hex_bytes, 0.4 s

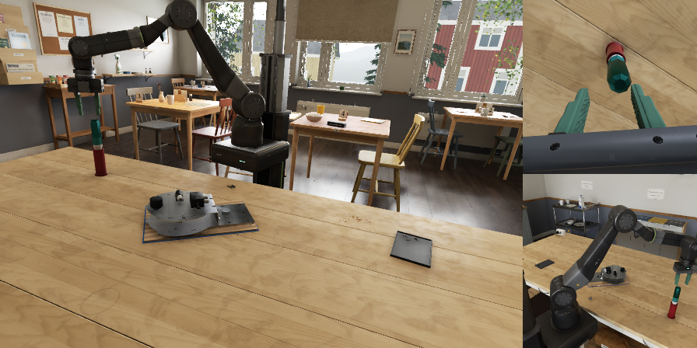R -634 215 1189, 0 100 0, 97 0 25, 48. Base. Camera 1227, 2 34 94, 100 -5 0

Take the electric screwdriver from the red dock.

81887B9307F77FF52495C800800800
